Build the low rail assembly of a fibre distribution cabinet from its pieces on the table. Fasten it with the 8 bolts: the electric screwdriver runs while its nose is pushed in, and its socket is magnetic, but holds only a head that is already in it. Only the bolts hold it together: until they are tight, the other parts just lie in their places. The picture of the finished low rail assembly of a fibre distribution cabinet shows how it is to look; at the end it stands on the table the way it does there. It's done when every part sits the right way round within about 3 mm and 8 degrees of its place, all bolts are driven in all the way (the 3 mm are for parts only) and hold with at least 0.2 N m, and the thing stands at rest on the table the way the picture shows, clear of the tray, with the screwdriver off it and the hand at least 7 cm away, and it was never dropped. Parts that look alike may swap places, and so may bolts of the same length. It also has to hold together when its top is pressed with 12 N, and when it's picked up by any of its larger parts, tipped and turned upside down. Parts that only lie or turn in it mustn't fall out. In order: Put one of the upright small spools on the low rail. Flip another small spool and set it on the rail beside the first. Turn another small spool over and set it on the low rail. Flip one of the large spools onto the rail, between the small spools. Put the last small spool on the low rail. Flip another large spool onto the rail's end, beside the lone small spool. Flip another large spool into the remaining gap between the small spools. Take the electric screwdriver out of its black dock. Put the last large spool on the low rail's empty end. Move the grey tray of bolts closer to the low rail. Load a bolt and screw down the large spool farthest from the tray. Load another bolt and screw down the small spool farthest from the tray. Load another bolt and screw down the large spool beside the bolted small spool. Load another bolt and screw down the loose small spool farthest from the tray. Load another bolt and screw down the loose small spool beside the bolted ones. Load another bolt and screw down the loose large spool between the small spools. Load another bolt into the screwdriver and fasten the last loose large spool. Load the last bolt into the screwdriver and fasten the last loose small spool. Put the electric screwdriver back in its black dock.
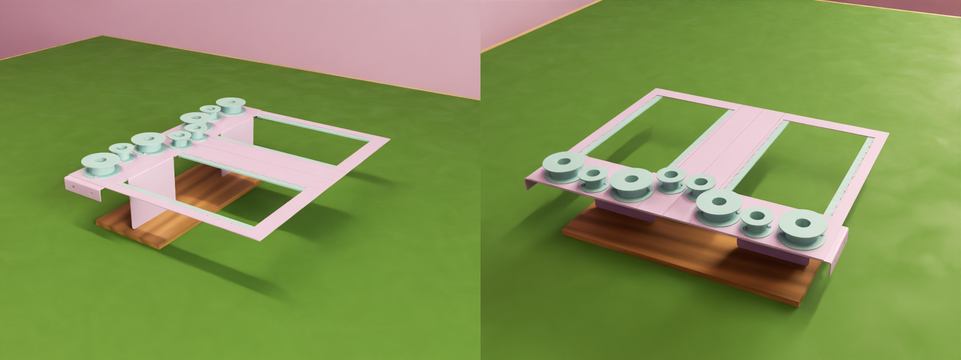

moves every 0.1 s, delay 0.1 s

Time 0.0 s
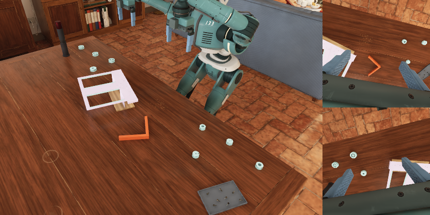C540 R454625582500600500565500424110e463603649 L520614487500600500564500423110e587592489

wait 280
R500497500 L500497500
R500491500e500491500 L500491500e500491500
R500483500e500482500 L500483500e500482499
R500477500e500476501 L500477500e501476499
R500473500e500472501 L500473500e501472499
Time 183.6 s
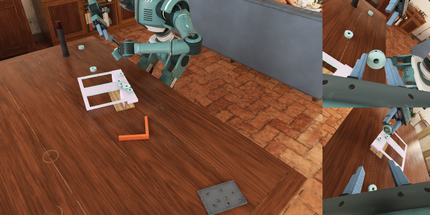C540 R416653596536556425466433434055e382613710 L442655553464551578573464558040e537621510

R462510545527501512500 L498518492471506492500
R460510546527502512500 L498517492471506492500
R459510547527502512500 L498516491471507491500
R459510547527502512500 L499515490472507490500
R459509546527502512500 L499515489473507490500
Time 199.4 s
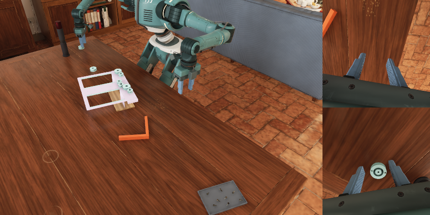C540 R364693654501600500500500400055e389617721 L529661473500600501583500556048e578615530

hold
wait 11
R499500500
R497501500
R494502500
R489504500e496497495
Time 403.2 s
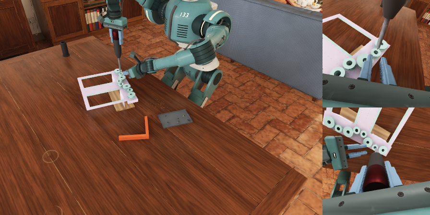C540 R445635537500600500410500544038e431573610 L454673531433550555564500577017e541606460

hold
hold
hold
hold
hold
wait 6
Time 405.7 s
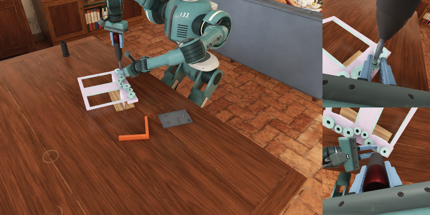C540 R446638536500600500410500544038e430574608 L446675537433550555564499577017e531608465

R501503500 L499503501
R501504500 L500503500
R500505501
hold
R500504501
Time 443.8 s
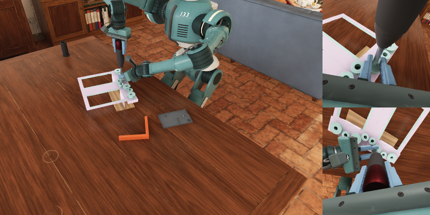C540 R449642526498600500410498543038e426590597 L448676528433549556564500577017e539612461

hold
hold
hold
hold
hold
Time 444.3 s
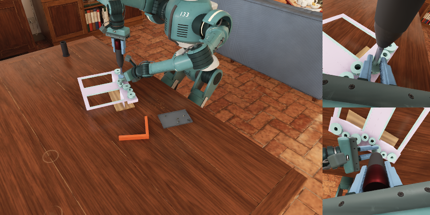C540 R449642527500600500410500544038e424592597 L448676528433549556564500577017e539612461

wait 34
R500502500
R500500500
R500497500
R500494500
R501490500
R501483500
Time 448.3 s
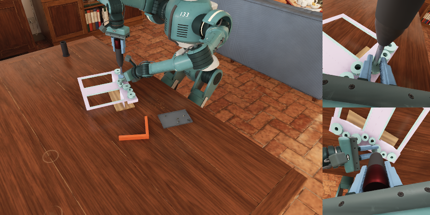C540 R449641527500600500410500544038e425592597 L448676528433549556564500577018e539612461

R501479499 L501500499
R501478499 L503497497
R500481499 L510494491
R500487500 L518493486500499498500
R500493500 L525493480501496492500
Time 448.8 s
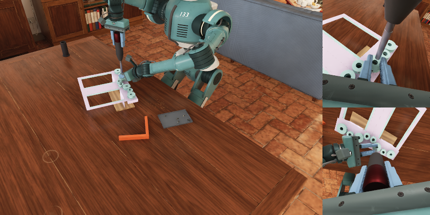C540 R449632526501600500410501544038e426588597 L450675526433550556564500577017e541611460

L529493476503493486493
L532495472504488478500
L535498468505484472500
L531500471504484475500
L524502478502486481500
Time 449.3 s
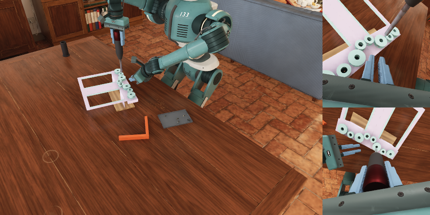C540 R449631526501600500410501544038e426587597 L465672513442566548547478586010e551590460

L520504483501488484500e504480509
L519504484501489485500e510492502
R501498500 L523508480501487483500e515500497
L527512474500482481500e516501496
L531516471498478479500e516504496
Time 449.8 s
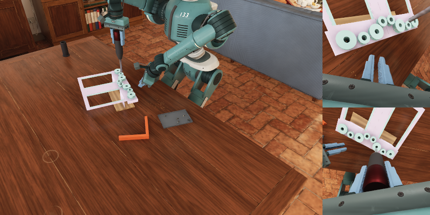C540 R449631526501600500410501544038e426588597 L477674502455580538517465592010e556581463

L535517469497475477500e515505495
L538518466496472476500e514507495
L539518465495471477500e512509495
L539518465493470478500e510510495
L538517466491470480500e508511495
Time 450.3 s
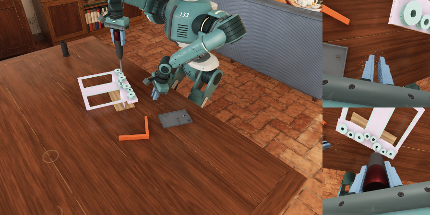C540 R449631526501600500410501544038e426587597 L495683485478596518462475589010e564584460

L534517470491473483500e507515494
L522517481494483489500e504519494
L510516491497492495500e501517495
L503509498
L501503500
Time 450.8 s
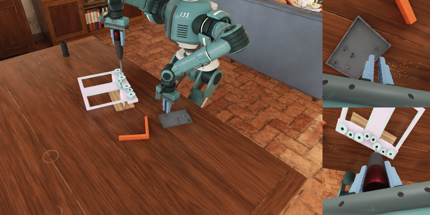C540 R449631526501600500410501544038e426588597 L508692472499600502428498569010e568592457

hold
hold
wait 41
L499500499
L497501496499501500500e500506498
L495504494499502500500
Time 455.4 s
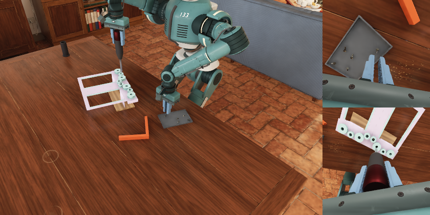C540 R449631526501600500410501544038e426588597 L509693472499600501427498569010e568593457

L493507492500503500500e499515497
L492508491500503500500e499518496
L495509493500503500500
L498508496e499511498
L499507499
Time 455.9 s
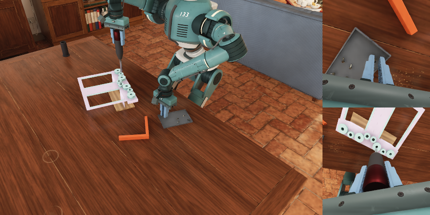C540 R449630526501600500410501544038e426587597 L505696468499600501431499572010e567599455

L500503500e504509499
L500501500
Le504507499
hold
hold
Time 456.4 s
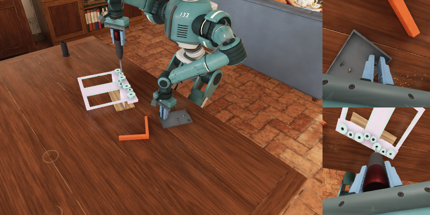C540 R449630526501600500410501544038e426587597 L505698468499600501431499573011e568603455

hold
L500500500500500500489
Le502504500
Re501498501
hold
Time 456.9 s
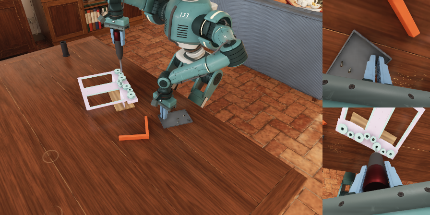C540 R449631526501600500410501544038e426588597 L505698468499600501431499572006e569604455

hold
hold
hold
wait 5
L500500499e503505499
L501500496
